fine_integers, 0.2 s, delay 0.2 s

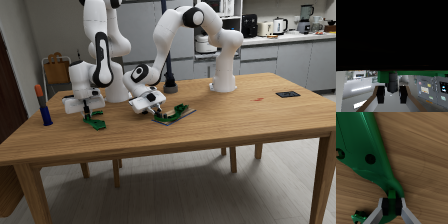R 394 -485 36, 1 0 -100, 30 -95 0, 10. L 435 -118 42, 67 52 -53, -61 79 1, 24. Camera 1608 -130 519, -92 6 -38, 9 99 -7
39395,-48538,3614,31020,4806,139,1007,43464,-11778,4189,-6924,20392,3936,2382

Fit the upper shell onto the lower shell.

39459,-48470,7413,30974,4927,119,39,43661,-11785,7731,-6997,20444,4025,1082
